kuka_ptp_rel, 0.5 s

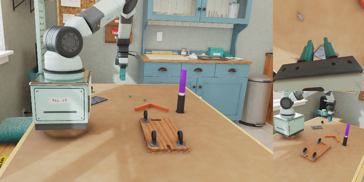R joints -35 56 38 92 -43 48 -92, 274 428 140, 1 -2 -100, 4 -100 2, 32. Camera 144 -1026 453, 14 95 -26, 99 -14 4

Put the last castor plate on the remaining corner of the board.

PTP_REL {A1 -11.43, A2 7.62, A3 4.03, A4 -12.23, A5 -3.45, A6 6.96, A7 -13.70}
